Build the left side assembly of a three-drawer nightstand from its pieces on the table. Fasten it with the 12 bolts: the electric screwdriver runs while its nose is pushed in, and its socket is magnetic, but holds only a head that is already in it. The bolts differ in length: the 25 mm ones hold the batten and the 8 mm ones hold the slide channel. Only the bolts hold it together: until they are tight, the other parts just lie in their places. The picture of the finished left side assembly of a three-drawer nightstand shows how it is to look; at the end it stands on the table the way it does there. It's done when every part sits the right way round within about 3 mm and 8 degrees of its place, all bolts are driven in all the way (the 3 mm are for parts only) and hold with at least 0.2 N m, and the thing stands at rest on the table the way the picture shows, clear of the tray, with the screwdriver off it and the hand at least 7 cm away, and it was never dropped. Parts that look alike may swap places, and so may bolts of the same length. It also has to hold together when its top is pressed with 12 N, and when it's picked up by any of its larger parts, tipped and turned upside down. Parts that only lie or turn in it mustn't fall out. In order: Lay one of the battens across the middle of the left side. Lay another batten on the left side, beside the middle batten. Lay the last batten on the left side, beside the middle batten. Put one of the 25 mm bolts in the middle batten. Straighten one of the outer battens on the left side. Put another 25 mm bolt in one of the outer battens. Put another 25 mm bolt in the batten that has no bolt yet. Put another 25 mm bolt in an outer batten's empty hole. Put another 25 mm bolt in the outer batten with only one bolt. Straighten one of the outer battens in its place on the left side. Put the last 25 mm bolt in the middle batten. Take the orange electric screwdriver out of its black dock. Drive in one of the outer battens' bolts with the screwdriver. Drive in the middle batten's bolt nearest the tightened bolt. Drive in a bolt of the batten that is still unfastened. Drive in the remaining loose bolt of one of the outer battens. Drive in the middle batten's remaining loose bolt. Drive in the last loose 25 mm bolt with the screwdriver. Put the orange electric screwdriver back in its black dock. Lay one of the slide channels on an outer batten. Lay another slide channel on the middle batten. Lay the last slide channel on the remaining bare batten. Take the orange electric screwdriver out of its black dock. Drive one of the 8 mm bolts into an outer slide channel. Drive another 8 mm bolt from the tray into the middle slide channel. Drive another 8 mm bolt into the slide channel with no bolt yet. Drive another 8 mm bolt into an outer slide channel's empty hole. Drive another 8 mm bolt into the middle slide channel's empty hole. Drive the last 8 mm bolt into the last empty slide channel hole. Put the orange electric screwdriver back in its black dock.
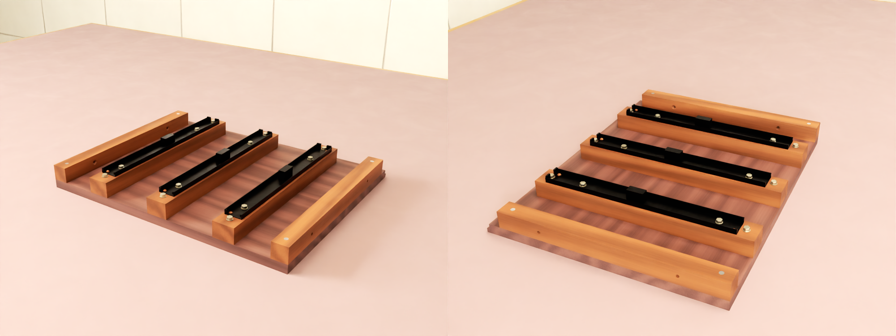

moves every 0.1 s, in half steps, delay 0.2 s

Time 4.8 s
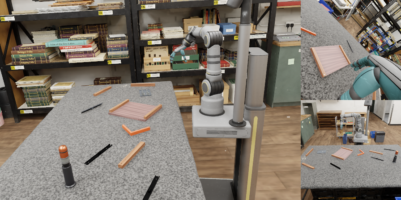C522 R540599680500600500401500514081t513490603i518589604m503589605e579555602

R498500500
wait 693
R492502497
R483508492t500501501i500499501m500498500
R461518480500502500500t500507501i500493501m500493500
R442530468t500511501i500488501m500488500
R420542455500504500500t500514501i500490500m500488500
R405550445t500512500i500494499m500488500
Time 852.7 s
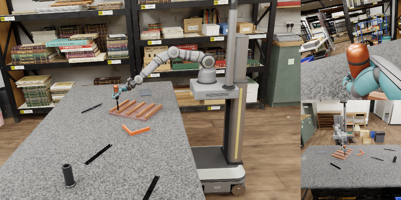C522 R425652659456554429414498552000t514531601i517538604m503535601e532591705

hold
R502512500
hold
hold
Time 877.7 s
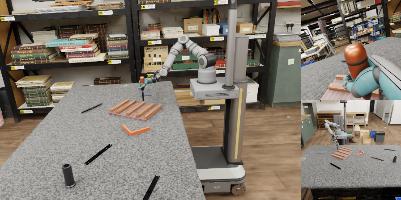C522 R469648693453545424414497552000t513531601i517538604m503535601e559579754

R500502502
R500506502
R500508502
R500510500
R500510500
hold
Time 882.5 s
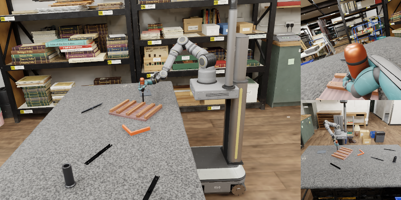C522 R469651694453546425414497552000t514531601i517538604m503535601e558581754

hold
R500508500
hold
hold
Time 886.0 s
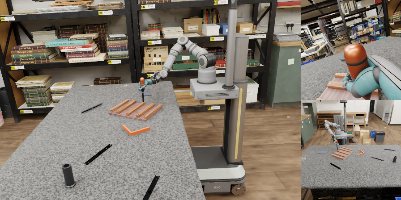C522 R469650694453546425414497552000t513531601i517538604m503535601e558581754

R537462476498480500500
R551474468498472502500
R560486461498466502500
R564494458496464502500
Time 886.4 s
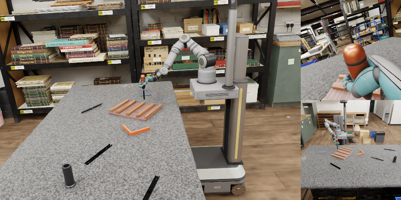C522 R471644692457545422412497547000t513531601i517538604m503535601e562577755

R562498459496464500500t503514495
R556498461498468500500
R541498471498474500500
R528498481
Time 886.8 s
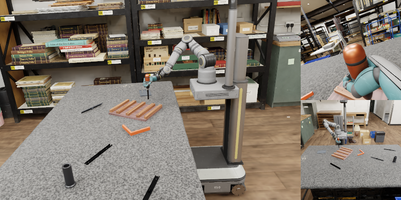C522 R481642685471543415405497531000t513531601i517538604m503535601e568581760

R515500490500490500500
hold
hold
hold
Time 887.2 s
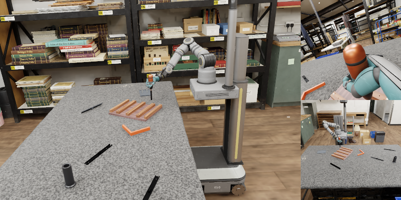C522 R487642681481542412402497520000t513531601i517538604m503535601e571586764

hold
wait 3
Rt504514495
hold
hold
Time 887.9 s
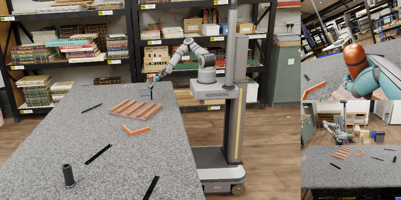C522 R487642681482542411402497519000t513531601i517538604m503535601e571586764

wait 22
R500502502
R502504502
R504508504
R506510503
R509512505
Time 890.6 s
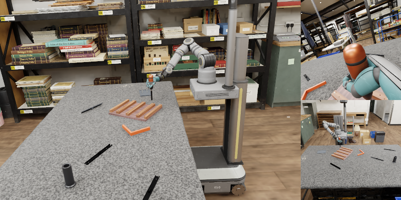C522 R487643681482542411402497519000t513531601i517538604m503535601e571587764

R509512505
R506512503e500504502
R504512502
R502512502
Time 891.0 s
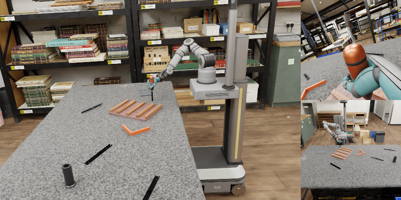C522 R489645682481542411402497519000t513531601i517538604m503535601e571588765

R502512502
R500510502
R500508500
hold
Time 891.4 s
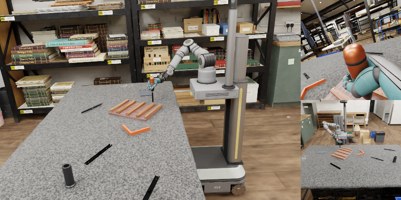C522 R489647682482542411402497519000t513531601i517538604m503535601e571589765

R500502500
hold
R500500502
Ri498481489
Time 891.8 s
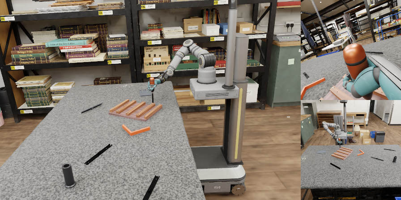C522 R489648682482542411402497519000t513531601i517538604m503535601e571590766

hold
hold
hold
R500502500
hold
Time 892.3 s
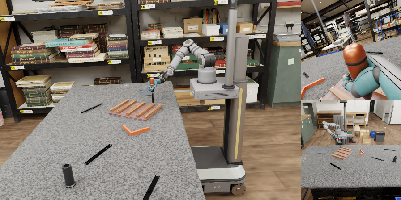C522 R489648682481543411402497519000t514531601i517538604m503535601e571590766

R500504500
R500506500
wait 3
R500504500
hold
hold
R500506500t502514495
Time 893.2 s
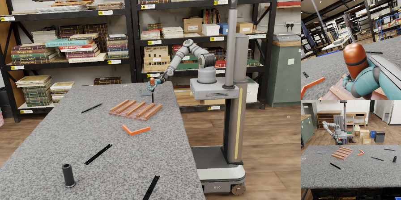C522 R489649682482543412402497519000t514531601i517538604m503535601e571590765

hold
hold
hold
hold
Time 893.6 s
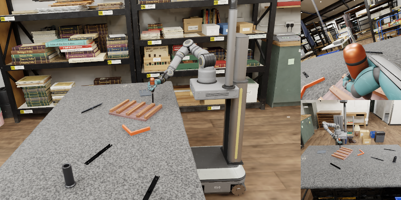C522 R490649682482543412402497519000t514531601i517538604m503535601e571590765

hold
R500504500
R500506500
hold
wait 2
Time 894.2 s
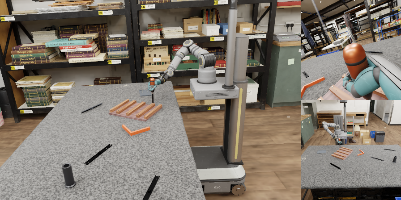C522 R490649682482543412402497519000t514531601i517538604m503535601e570591766

hold
R498506500
hold
Ri498480488
